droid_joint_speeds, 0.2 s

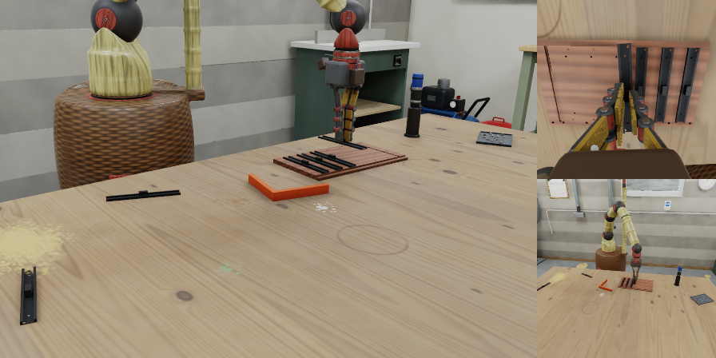R joints -69 20 35 85 -1 41 40, 240 549 76, 1 0 -100, 49 -87 0, 7. Torso joints 165. Base. Camera 1487 134 389, -93 17 -32, 18 98 2

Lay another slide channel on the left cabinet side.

[-0.09, 0.20, -0.01, -0.15, 0.02, 0.01, 0.27, 0.96, 0.000, 0.000, 0.000, 0.00]
